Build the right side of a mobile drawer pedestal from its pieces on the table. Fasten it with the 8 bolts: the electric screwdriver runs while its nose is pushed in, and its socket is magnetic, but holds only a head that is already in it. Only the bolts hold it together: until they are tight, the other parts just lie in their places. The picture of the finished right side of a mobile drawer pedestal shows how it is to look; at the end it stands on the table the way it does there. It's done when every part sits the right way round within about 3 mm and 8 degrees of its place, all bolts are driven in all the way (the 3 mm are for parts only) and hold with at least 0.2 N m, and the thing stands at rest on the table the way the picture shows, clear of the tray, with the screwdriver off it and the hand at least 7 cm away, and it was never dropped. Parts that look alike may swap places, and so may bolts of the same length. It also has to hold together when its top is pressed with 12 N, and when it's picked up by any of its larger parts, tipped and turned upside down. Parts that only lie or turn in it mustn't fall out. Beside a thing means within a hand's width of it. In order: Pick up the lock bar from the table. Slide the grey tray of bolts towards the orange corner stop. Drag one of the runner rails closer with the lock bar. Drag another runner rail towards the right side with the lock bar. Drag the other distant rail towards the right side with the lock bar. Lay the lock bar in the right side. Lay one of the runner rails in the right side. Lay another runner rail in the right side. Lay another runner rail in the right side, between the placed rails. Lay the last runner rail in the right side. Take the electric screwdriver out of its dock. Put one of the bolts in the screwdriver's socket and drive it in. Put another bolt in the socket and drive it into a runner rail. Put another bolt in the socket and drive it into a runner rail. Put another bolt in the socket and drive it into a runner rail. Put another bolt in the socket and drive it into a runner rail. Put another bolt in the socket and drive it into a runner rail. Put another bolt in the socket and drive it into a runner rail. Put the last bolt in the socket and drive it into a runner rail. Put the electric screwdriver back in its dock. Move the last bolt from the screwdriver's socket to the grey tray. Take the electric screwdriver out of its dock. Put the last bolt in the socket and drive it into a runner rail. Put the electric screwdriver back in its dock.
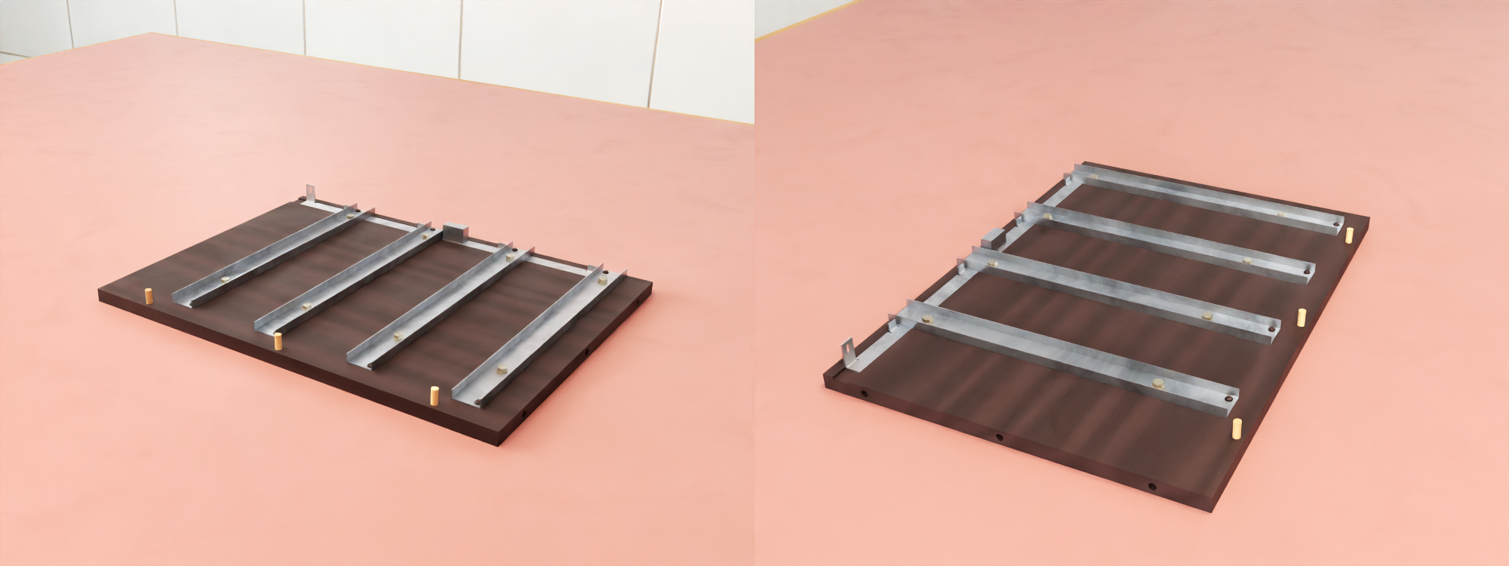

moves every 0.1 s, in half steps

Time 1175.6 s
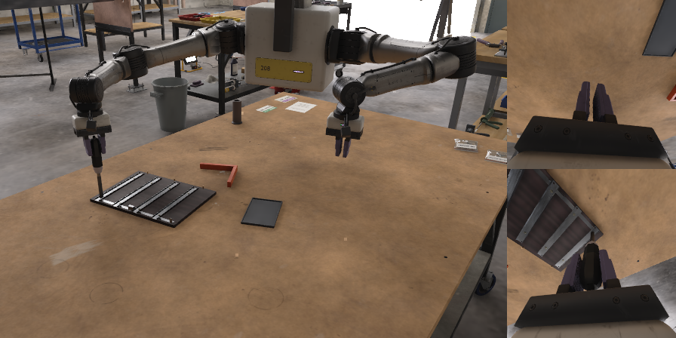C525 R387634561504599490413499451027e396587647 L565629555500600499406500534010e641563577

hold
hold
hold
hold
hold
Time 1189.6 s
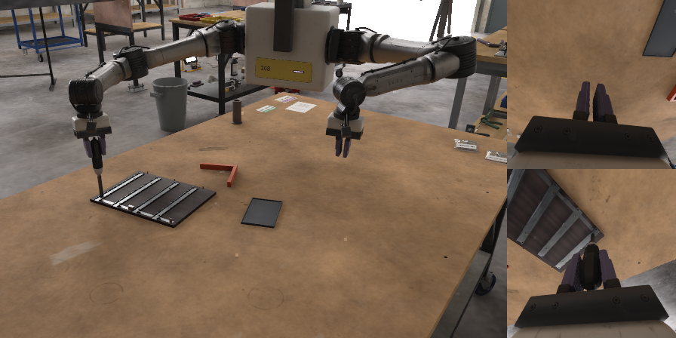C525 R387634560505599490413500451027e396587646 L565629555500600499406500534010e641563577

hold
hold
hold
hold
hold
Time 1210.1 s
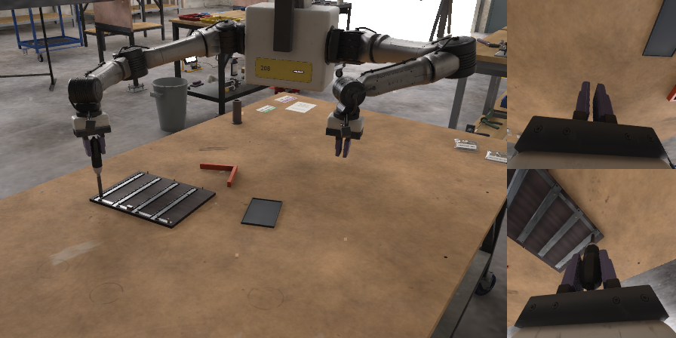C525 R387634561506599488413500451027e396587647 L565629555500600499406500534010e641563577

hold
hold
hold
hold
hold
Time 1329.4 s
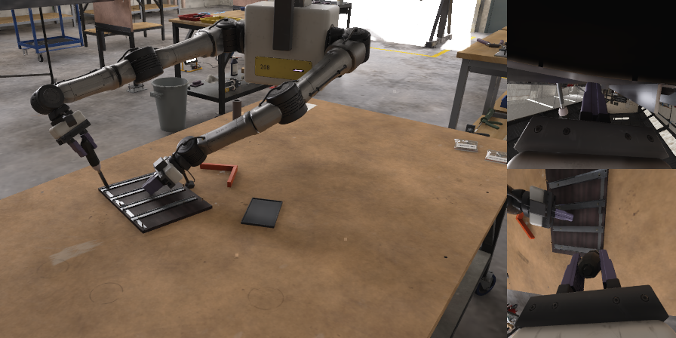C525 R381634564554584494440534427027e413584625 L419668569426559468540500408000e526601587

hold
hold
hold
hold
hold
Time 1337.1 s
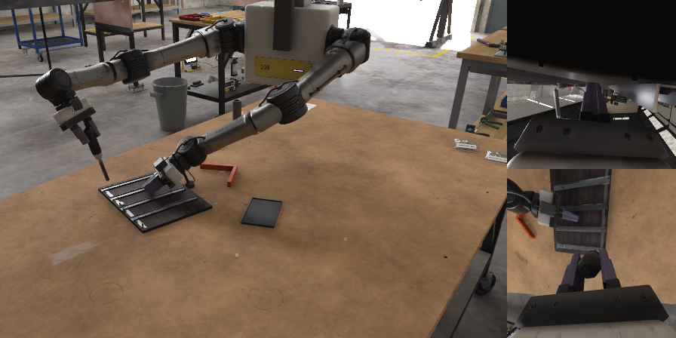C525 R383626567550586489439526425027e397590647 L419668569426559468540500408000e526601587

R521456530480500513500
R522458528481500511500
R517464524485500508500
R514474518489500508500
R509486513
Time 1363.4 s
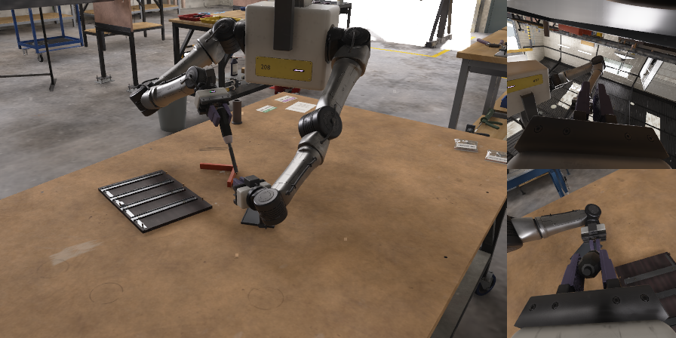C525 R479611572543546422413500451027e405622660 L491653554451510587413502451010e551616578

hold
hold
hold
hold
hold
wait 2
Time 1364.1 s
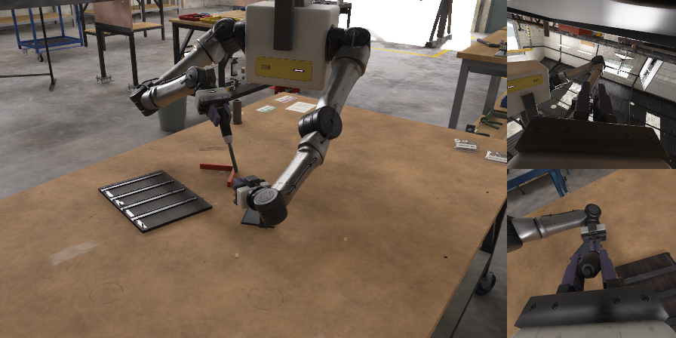C525 R479611572543546422413500451027e405622660 L491652554451510587413501451010e551615578

hold
hold
hold
hold
hold
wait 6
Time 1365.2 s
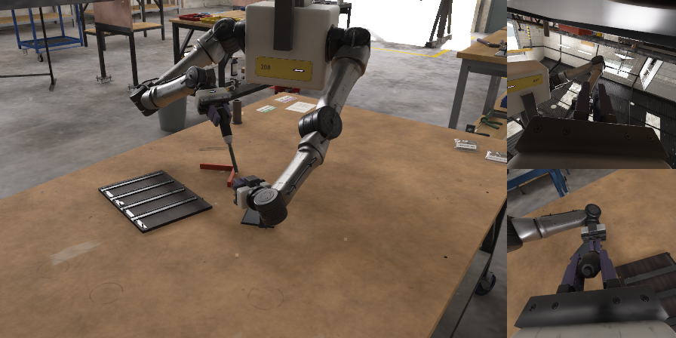C525 R479611572543546422413500451027e405622660 L491652554451510587413501451010e551616578

hold
hold
hold
hold
hold
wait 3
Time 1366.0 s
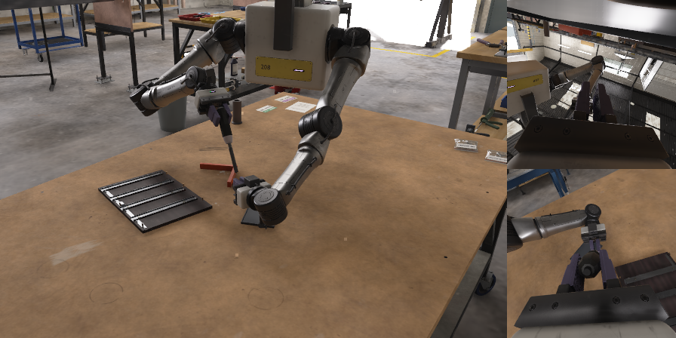C525 R479611572543546422413500451027e405622660 L491652554451510587413501451010e551616578

hold
hold
hold
hold
hold
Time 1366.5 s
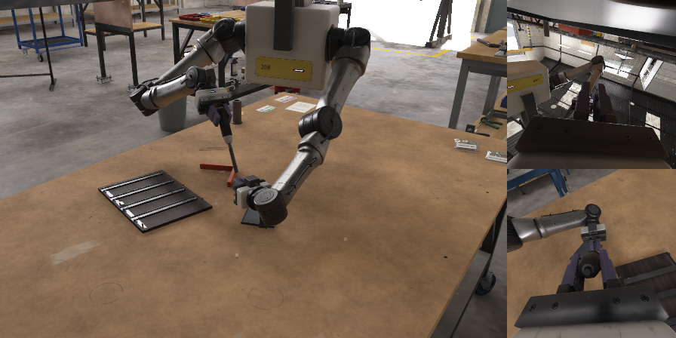C525 R479611572543546422413500451027e405622660 L491652554451510587413501451010e551616578

hold
hold
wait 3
L498500499498500499500
L498500499493500497500
L498500499486500493500
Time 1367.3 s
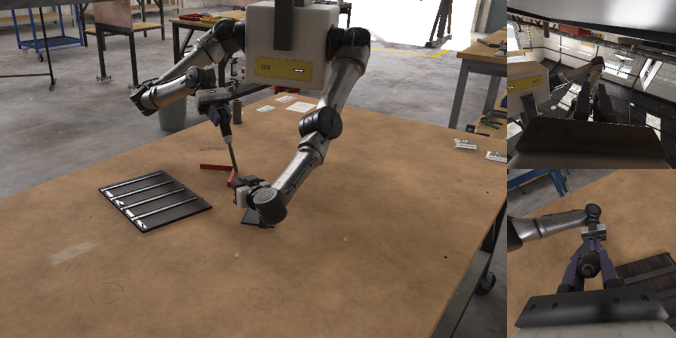C525 R479611572543546422413500451027e405622660 L491652554452512587413501451010e552617578

L500498500477500487500
L501496498472500484500
L501494498468500483500
L501496498468500483500
L501496498468500483500
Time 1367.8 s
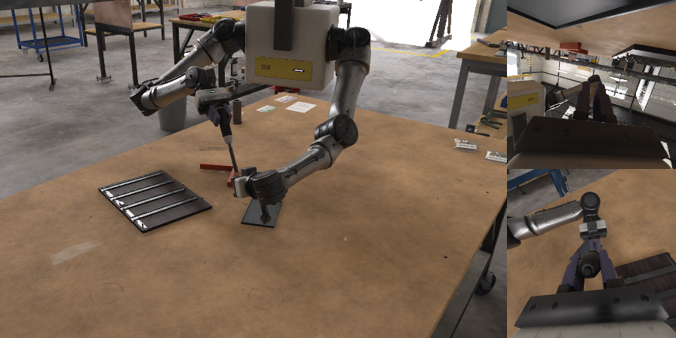C525 R479611572543545422413500451027e405622660 L491652553455539580413501451010e564622577

L501496498470500483500
L501496498475500488500
L500496500484500492500e518492491
L499494502493500497500
L497492501
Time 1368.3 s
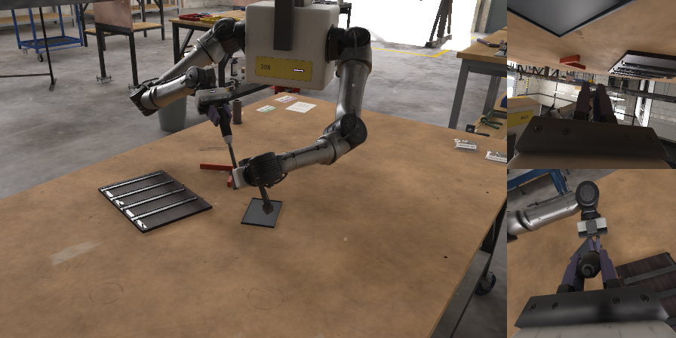C525 R479611572543545422413500451027e405622660 L491651553460558571413501451010e569620575

L496494503
L496494505500500500500
hold
hold
hold
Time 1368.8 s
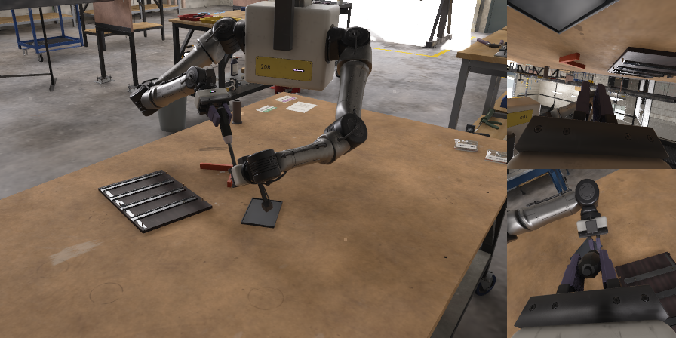C525 R479611572543546422413500451027e405622660 L491650554460558571413501451010e569620575

hold
hold
hold
hold
hold
hold
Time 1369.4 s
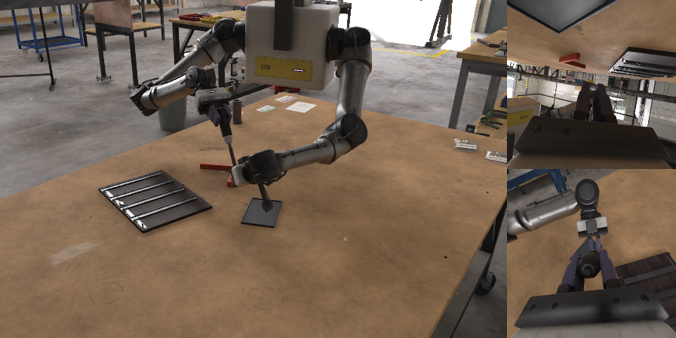C525 R479611572543546422413500451027e405622660 L491650554460558571413501451010e569621575

hold
hold
hold
hold
hold
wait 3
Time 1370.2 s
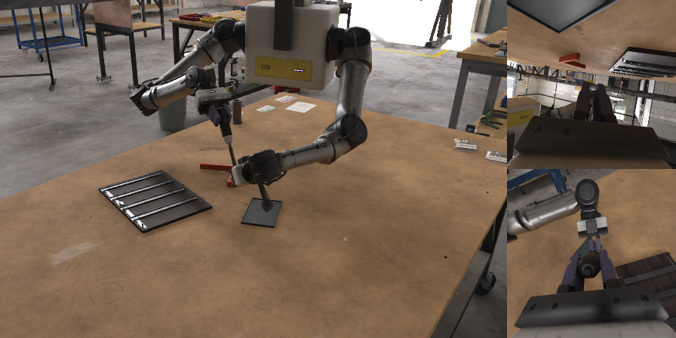C525 R479611572543546422413500451027e405622660 L491650554460558571413501451010e569621575

L500500500500500500490
hold
hold
hold
hold
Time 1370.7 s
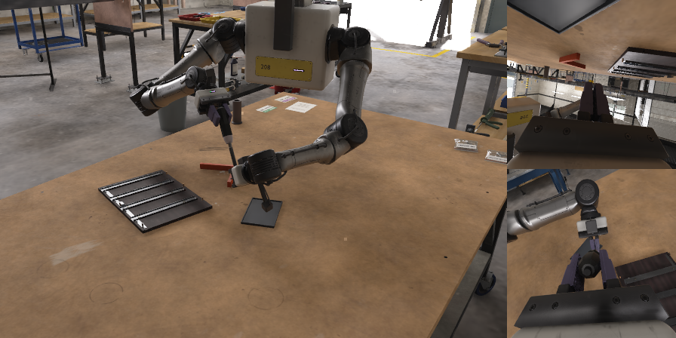C525 R479611572543545422413500451027e405622660 L491650554460558571413501451002e569621575

hold
hold
hold
L501498498
hold
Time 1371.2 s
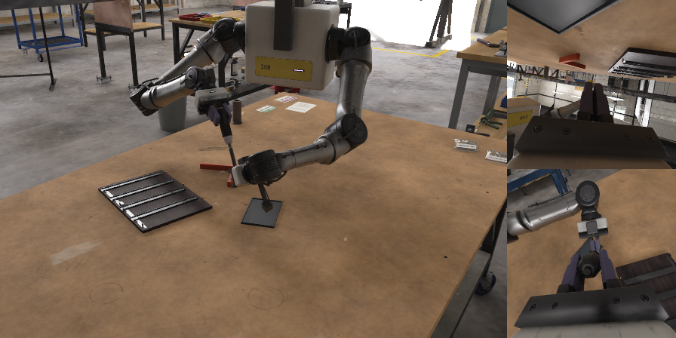C525 R479611572544545422413500451027e405622660 L491650554460558571413500451003e569621575

hold
hold
L501500498
hold
L501502498
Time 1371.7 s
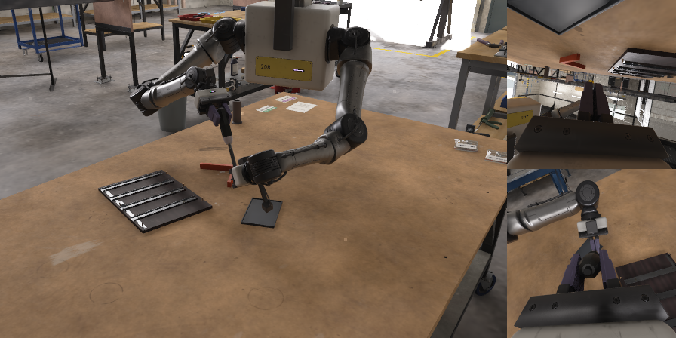C525 R479610572544545422413500451027e405622660 L491650553460558571413501451002e569621575

hold
L501500498
L502500496
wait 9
L501502498
hold
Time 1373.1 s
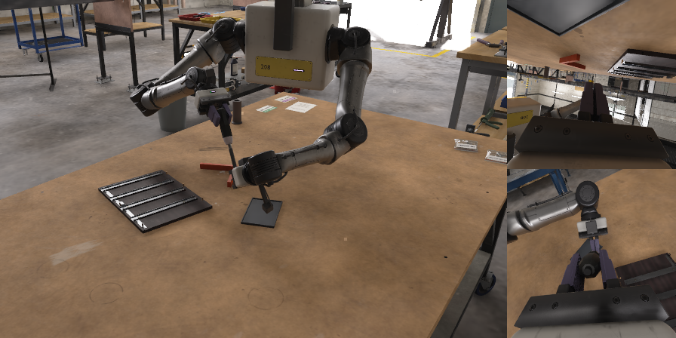C525 R479611572544545422413500451027e405622660 L491650553460558571413501451002e569620575

L502504496
L504506495
hold
hold
hold
hold
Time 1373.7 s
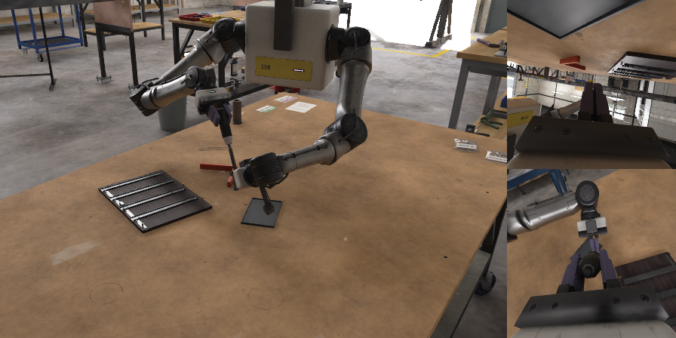C525 R479611572543546422413500451027e405622660 L492651553460558571413501451002e569620575

hold
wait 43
R498494504 L502504496
R495482511 L505516489
R485472517502500501500 L511526483498500499500
R472472522509504504500 L521530484496502498500
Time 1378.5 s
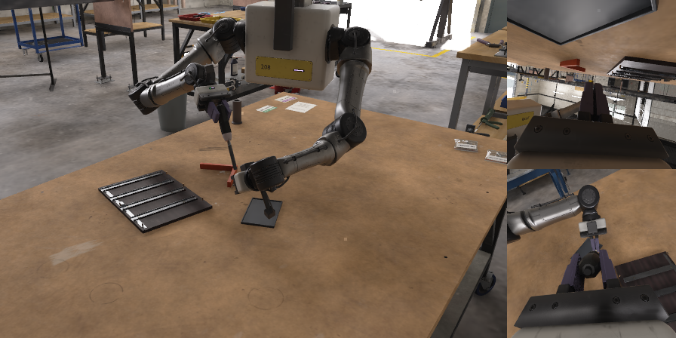C525 R478608574543546422413500451027e403620661 L493654551460558571413501451002e568620575

R457478524517506506500 L538522490489508499500
R445490527525510508500 L560500505481516498500
R436498527531512510500 L574480518475520497500
R430500530534514512500 L580470523472522498500
R429500532536514513500 L579466520472524498500
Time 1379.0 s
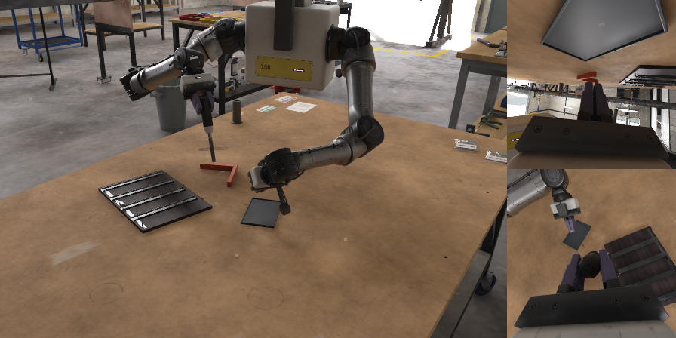C525 R464605581532566432409503460027e395608665 L508653552470571564407495463002e584622574

R429498537536514513500 L578464518472524498500
R428496539536512513500 L579462516472524498500e587464486
R428492543536512513500 L580462514472524498500
R429488546536514513500 L580458510472524498500e583450489
R432482549536514513500 L578458509473524496500e580442490
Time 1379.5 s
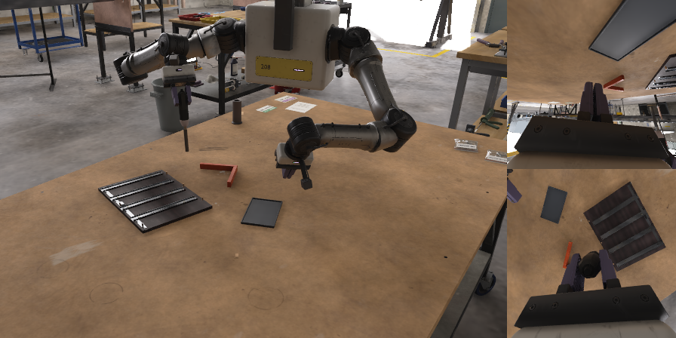C525 R445604592517587454404504472027e389596670 L528644556484586549402490486002e606614572

R433478552534514512500 L577456506473524496500
R434476550534512512500 L574454503472524498500
R441478549532512511500 L571452501472524498500
R455482538524510510500 L566450501470524497500e564444506
R473490525514506507500e492474512 L564448500470524497500e565432507
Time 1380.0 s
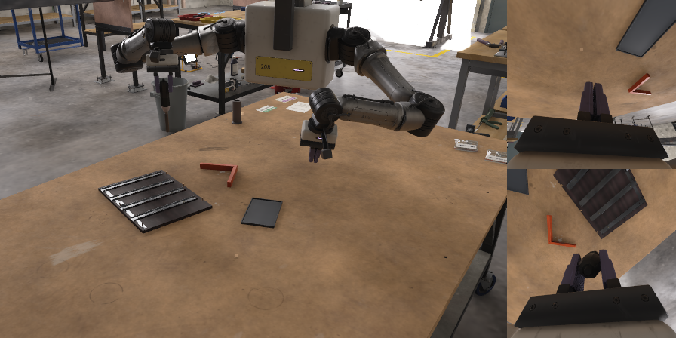C525 R430599604504598479401500483027e386587675 L547632556495596527401492510002e624601572

R489494510507502503500 L566444496472522498500
L564444496474522499500
L559444497475522497500
R500500500 L549450499475520497500
L537462498481514498500
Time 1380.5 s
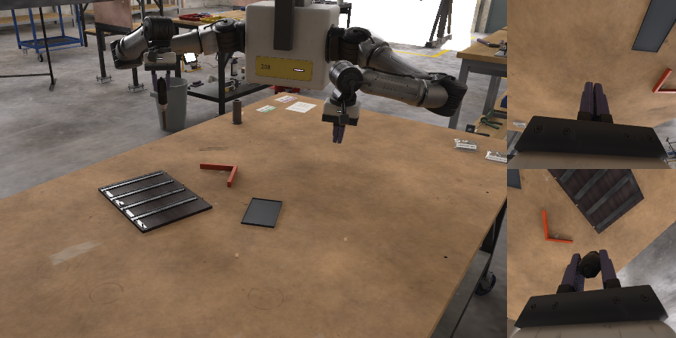C525 R429598606502598482401499484027e385585676 L561618556499600506404498529002e638589577

L523476498489510499500
L510488498
hold
hold
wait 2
B500499501
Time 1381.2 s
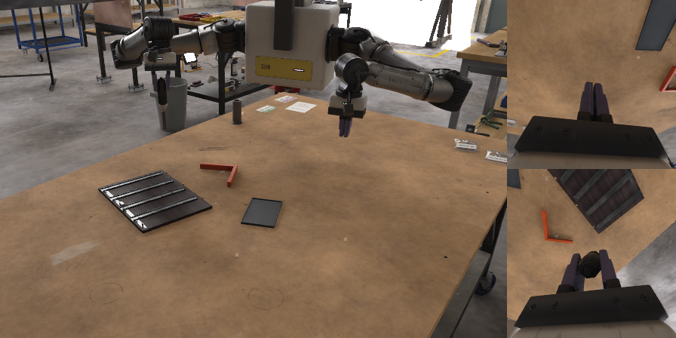C525 R429599606502598482401499484027e385585676 L565614555500600499406501535002e641587578

B499496506
B497492513
B496487522
B494481530
B492476537
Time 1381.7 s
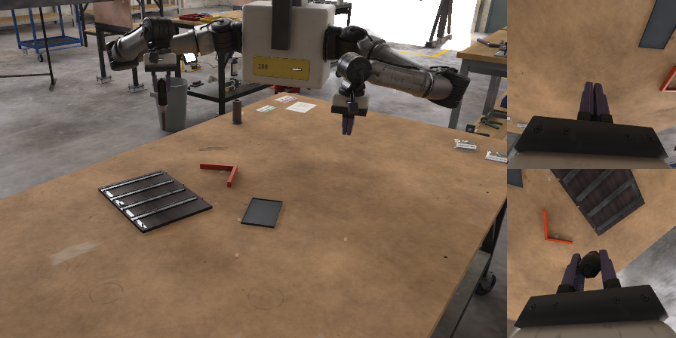C525 R429599603503598482402499479027e381585670 L568614559500600499405501530002e643587588

R497498501 B490472543
B487467550
B484462557
B480458563
B476454568
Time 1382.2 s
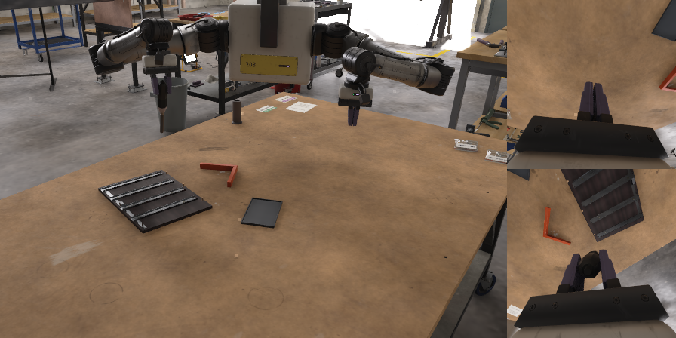C525 R431598597507598483408499460027e372585654 L576614581500600499401500511002e644587622

B471451573
B466449577
B461448581
B456447583
B452448585
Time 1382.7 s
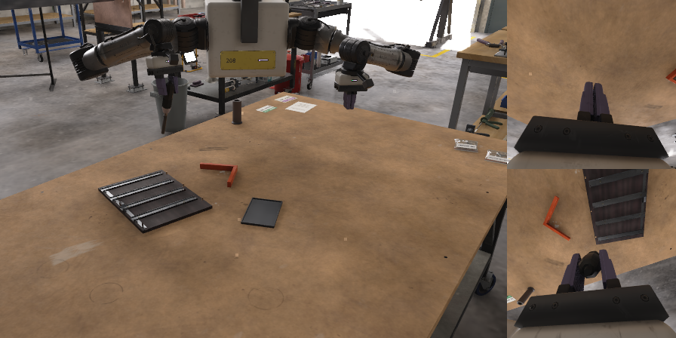C525 R436599597511598486423499436027e363585636 L580614622501600499402500483002e634587680

B447450586
B443453588
B440456587
B438460588
B436465587
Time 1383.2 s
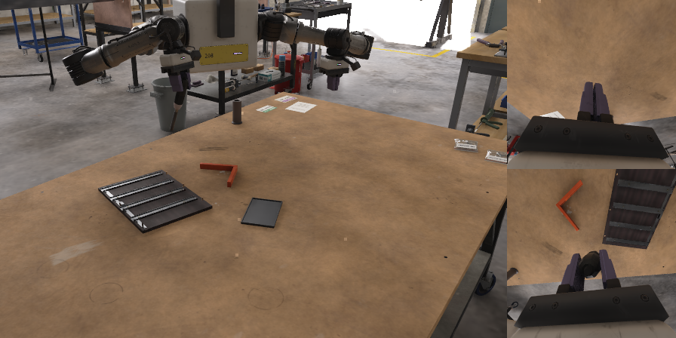C525 R445599608515598489444499417027e364585624 L575614672501600499410500456002e607587750

B437471584
B439476580
B441480578
B444485574
B447490569
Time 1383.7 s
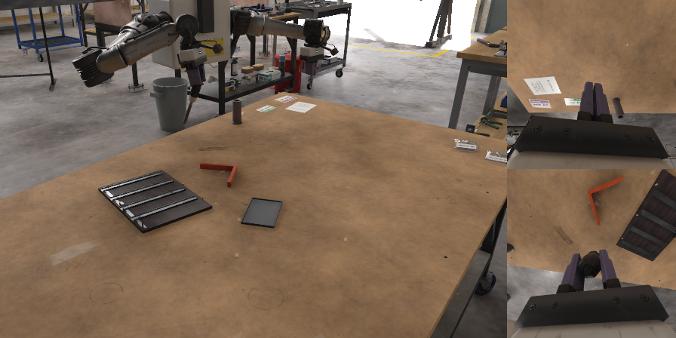C525 R456598632517598495473499404027e374585622 L559614734501600499429500429002e571587813

B452493563
B457495558
B463498552
B469500546
B474501538
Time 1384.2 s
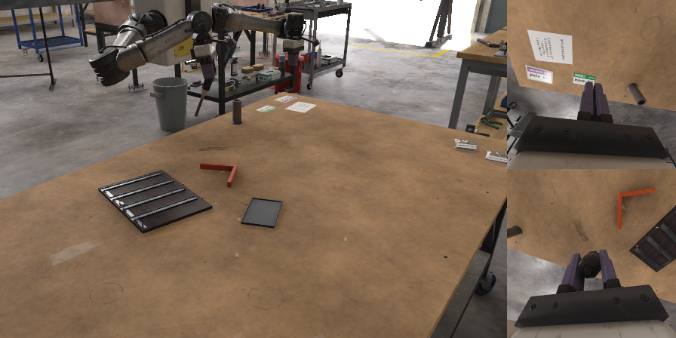C525 R464599653518598498493499400027e386585626 L545614774501600500445500417002e540587853

B479501531
B484501523
B490501516
B495501507
hold
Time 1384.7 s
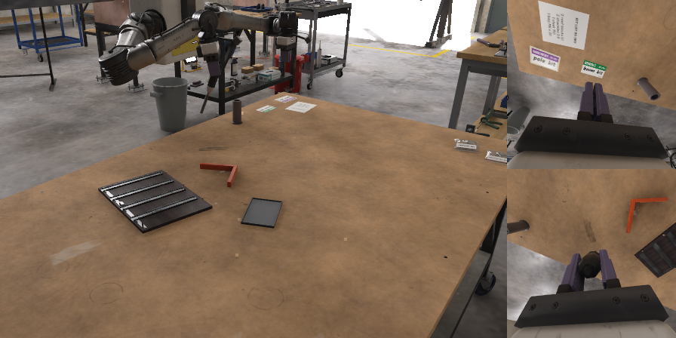C525 R467599661518598500501499400027e391585629 L538614788501600500451500413002e528587867

hold
hold
hold
hold
hold
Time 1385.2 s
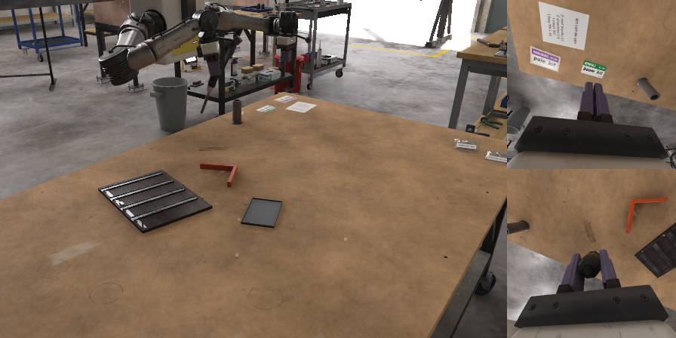C525 R467599661518598500501499400027e391585629 L539614788501600500451501413002e528587866

hold
hold
hold
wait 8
R501498503500498500500
R501498512500494500500
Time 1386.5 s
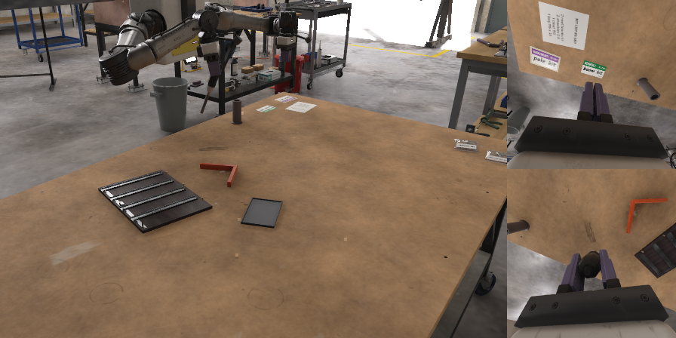C525 R467599661518598500501499400027e391585629 L539614788501600500451500413002e528587866

R503500526499486502500e513490500
R509502546496476503500e527486500
R512502563496466503500
R515504580496458503500e558486504
R516502592496452503500e570480507
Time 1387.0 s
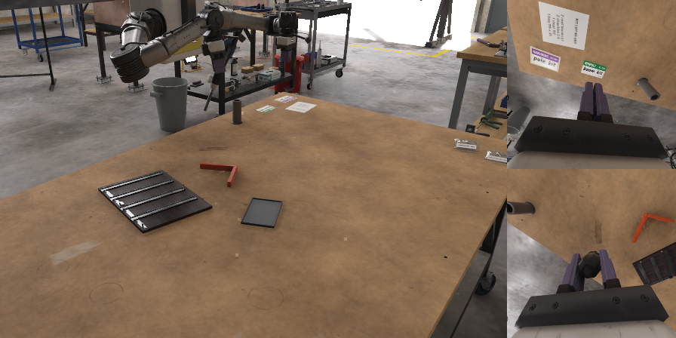C525 R470600677516599501529497404027e400583629 L539614788501600500451501413002e528586866

R515500594496448505500e577474511
R515502594496446505500
R516506595496446505500e585478521
R516508595496446505500e587474527 Le501506498
R519506594496446505500
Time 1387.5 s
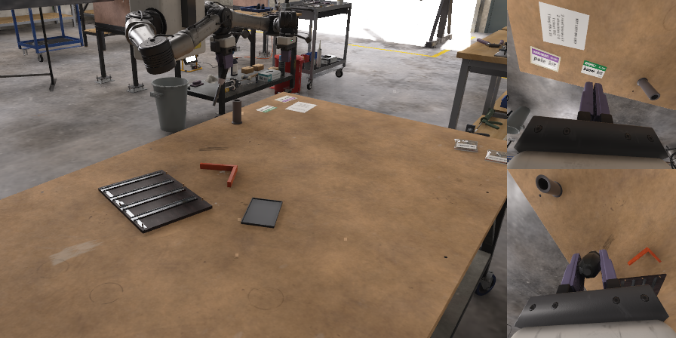C525 R474601699511599503567495426027e422577634 L539614788501600500451501413002e528586866

R519506594496446505500
R518502595496444503500e592478549
R514504596496444503500e586466553
R514504591496444505500 Le502502501
R515506589496444505500e583492567
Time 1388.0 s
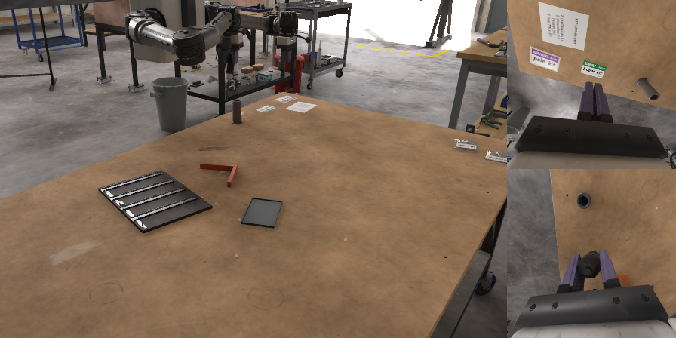C525 R479603726505600503596496473027e446573648 L539615788501600500451500413002e528586866

R514504591496444505500 Le503506499
R514496587496448503500e572486572
R514504573496454505500
R512496557496464503500e542472551
R509502540499474502500e527472535 Le500502500
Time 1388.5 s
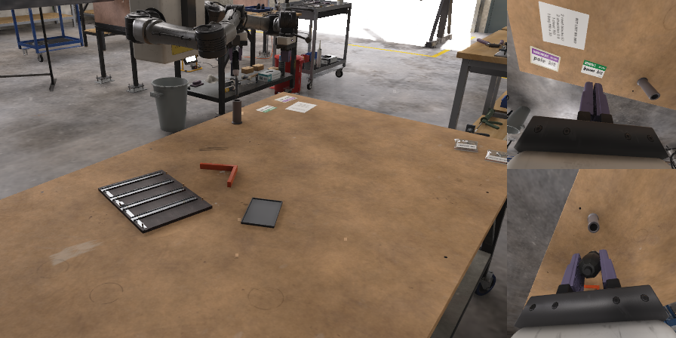C525 R482603746501600501599499513027e463571665 L539614788501600500451501413002e528586866

R506502525500484500500e515472520
R501504512 Le501512498
hold
hold
hold
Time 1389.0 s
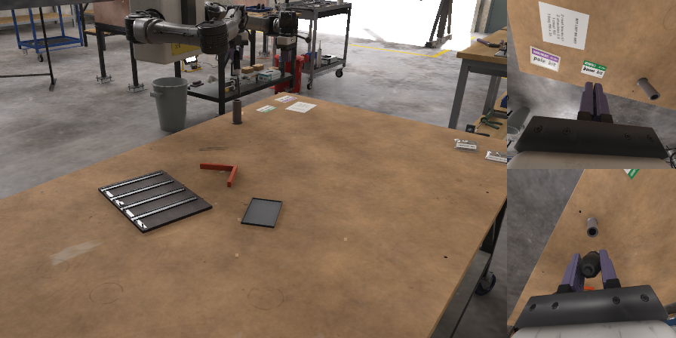C525 R482604748501600501598499518027e465568668 L539614788501600500451500413002e528587866

hold
R500498500
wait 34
R501498498502500501500
R502498496506500501500
R501498494514500502500
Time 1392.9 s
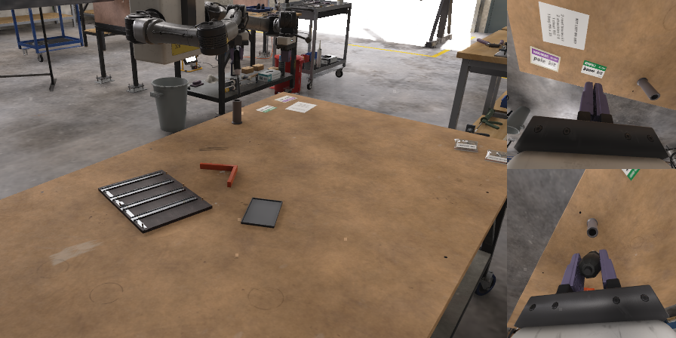C525 R483604748500600503598499518027e465568667 L539614788501600500451500413002e528587866

R503496490524500505500
R502494487530500506500
R502494486533500505500
R502492486535500506500
R502492486535500506500
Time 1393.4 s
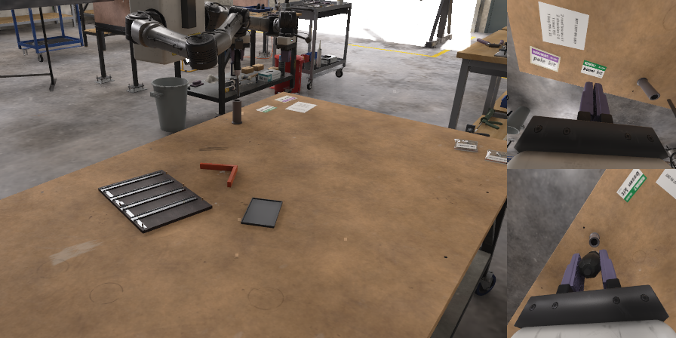C525 R483602745496596529598499518027e456578657 L539614788501600500451500413002e528587866

R502492486535500506500
R504492487532500507500
R503498488526500506500
R502512492516500503500
R500524496508500502500
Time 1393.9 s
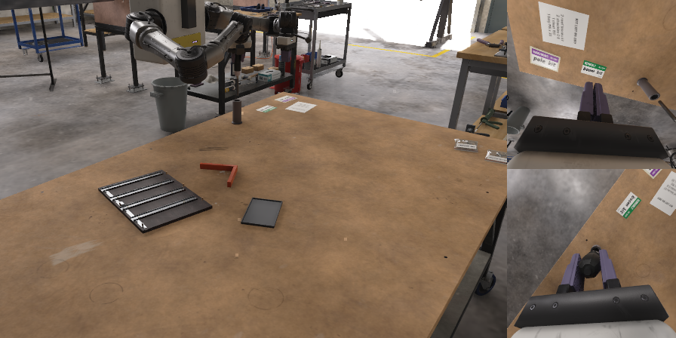C525 R484602742492585552598499518027e447589651 L539614788501600500451500413002e528587866

R501526498
R500522500
hold
R500502500
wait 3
R500502500
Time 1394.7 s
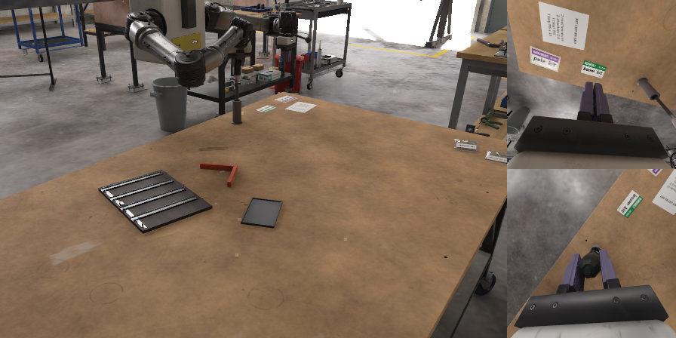C525 R484607741491585553598499518027e446592651 L539614788501600500451500413002e528587866

R500506500e497498496
R500512500
R500514500
R500516500
R500514500
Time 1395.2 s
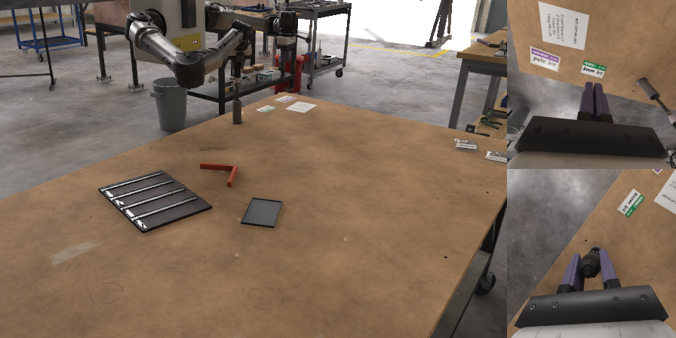C525 R484610742491585553598499518027e445593651 L539614788501600500451500413002e528587866

R498514499
R498514499
R498514499
R500512500
R500508500
